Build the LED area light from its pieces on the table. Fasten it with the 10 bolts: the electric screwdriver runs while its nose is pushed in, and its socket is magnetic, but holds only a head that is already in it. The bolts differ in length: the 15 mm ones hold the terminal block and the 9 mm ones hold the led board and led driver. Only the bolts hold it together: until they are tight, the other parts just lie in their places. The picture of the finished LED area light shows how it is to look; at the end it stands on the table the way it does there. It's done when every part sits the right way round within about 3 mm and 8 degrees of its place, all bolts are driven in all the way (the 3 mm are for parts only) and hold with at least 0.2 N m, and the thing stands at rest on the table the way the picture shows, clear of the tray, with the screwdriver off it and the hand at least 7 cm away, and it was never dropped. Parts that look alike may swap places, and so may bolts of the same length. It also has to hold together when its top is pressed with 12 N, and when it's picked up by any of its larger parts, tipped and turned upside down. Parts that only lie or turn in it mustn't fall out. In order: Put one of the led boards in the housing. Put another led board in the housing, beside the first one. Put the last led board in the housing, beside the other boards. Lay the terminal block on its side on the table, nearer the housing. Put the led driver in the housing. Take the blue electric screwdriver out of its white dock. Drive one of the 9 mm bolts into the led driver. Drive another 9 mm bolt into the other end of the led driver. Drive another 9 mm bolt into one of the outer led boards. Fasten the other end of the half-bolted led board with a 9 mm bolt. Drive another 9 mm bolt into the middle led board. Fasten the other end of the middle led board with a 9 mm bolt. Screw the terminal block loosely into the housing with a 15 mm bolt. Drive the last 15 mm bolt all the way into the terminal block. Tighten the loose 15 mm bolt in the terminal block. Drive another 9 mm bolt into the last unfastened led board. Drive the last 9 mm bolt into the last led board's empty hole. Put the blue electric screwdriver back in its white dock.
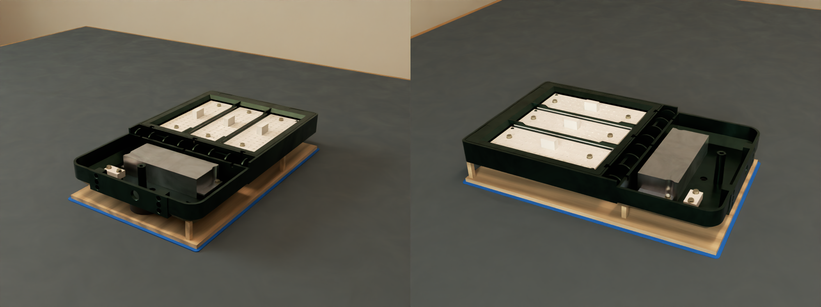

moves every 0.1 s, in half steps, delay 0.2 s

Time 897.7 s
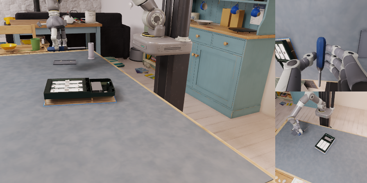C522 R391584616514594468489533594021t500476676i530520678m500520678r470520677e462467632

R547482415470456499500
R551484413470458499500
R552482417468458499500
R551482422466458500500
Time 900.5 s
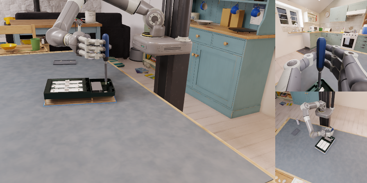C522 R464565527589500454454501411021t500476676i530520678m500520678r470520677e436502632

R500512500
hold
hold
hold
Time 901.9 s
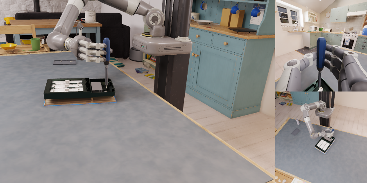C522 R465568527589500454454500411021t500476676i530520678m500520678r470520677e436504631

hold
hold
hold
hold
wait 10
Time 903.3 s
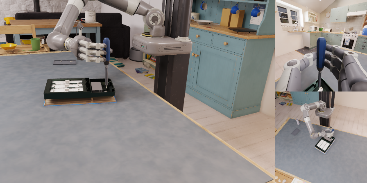C522 R465568527589500454454500411021t500476676i530520678m500520678r470520677e436504631

hold
Ri500489496
hold
hold
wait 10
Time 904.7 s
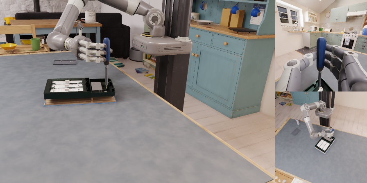C522 R465568527589500454454500411021t500476676i530520678m500520678r470520677e436504631

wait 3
R496500501
R492502502
R494508502
R498516501
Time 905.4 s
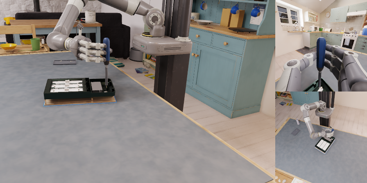C522 R464568527589500454454500411021t500476676i530520678m500520678r470520677e436504632

R500516500
R499510502
R499504502
hold
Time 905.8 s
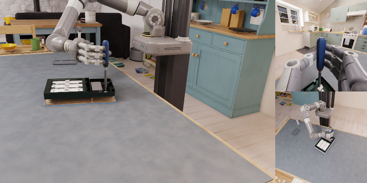C522 R464571527589500454454501411021t500476676i530520678m500520678r470520677e435507631

R500500500
hold
hold
hold
hold
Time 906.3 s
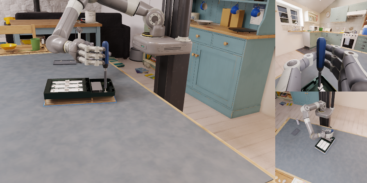C522 R464572527589500454454500411021t500476676i530520678m500520678r470520677e435507631

hold
hold
Rm500488496
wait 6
R502504499
R502508499
R500506500
R500502500
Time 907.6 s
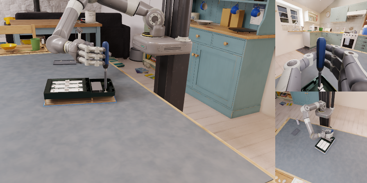C522 R464573527589500454454500411021t500476676i530520678m500520678r470520677e434508631

hold
hold
hold
hold
hold
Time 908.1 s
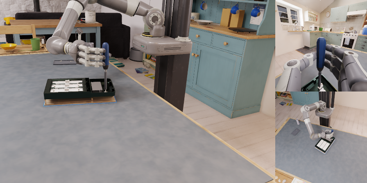C522 R464573527589500454454500411021t500476676i530520678m500520678r470520677e434508631

hold
R501500502
R502502501
R504502501
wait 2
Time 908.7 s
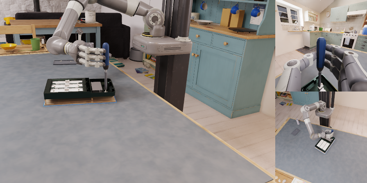C522 R464574527589500454454501411021t500476676i530520678m500520678r470520677e434508631

Ri500490497
hold
hold
hold
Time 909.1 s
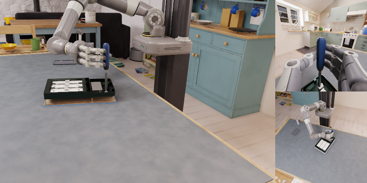C522 R464574527589500454454500411021t500476676i530520678m500520678r470520677e434508631

hold
hold
hold
hold
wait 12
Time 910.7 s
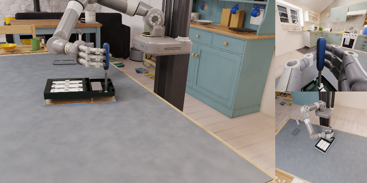C522 R464574527589500454454500411021t500476676i530520678m500520678r470520677e434508631

hold
hold
hold
Ri500489496
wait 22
R500502500
hold
hold
hold
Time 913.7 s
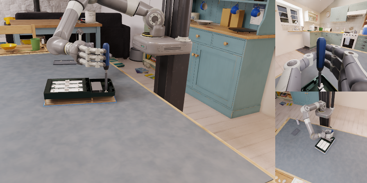C522 R464574527589500454454500411021t500476676i530520678m500520678r470520677e434508631

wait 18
R501500502
R501502502
R501504502
hold
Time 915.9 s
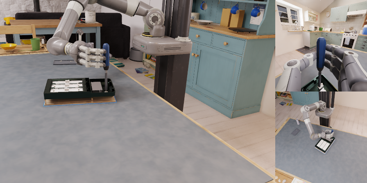C522 R464574528589500454454500411021t500476676i530520678m500520678r470520677e434508631

hold
R500500500
hold
hold
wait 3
